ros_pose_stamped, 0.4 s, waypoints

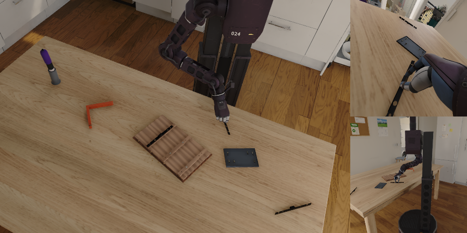R 257 -16 43, -4 19 -98, 98 19 0, 7, tips 13 24 105, 13 51 106, 6 37 58, -8 35 52, -18 34 47. Base. Camera 1164 -323 1208, -62 5 -79, 0 100 6
pose: {position: {x: 0.2568, y: -0.0163, z: 0.0429}, orientation: {x: -0.632, y: -0.769, z: -0.063, w: 0.076}}
gripper: {position: 0.0074}
thumb: {thumb_x: 0.0130, thumb_y: 0.0240, thumb_z: 0.1048}
index: {index_x: 0.0129, index_y: 0.0510, index_z: 0.1059}
middle: {middle_x: 0.0057, middle_y: 0.0371, middle_z: 0.0580}
ring: {ring_x: -0.0082, ring_y: 0.0345, ring_z: 0.0518}
little: {little_x: -0.0177, little_y: 0.0336, little_z: 0.0470}
base: {forward: 0.0000, left: 0.0000, turn_left: 0.000}

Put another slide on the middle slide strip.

pose: {position: {x: 0.2497, y: -0.0331, z: 0.0407}, orientation: {x: -0.717, y: -0.656, z: -0.175, w: 0.160}}
gripper: {position: 0.0000}
thumb: {thumb_x: 0.0135, thumb_y: 0.0282, thumb_z: 0.1041}
index: {index_x: 0.0137, index_y: 0.0460, index_z: 0.1045}
middle: {middle_x: 0.0057, middle_y: 0.0371, middle_z: 0.0578}
ring: {ring_x: -0.0083, ring_y: 0.0346, ring_z: 0.0517}
little: {little_x: -0.0171, little_y: 0.0337, little_z: 0.0475}
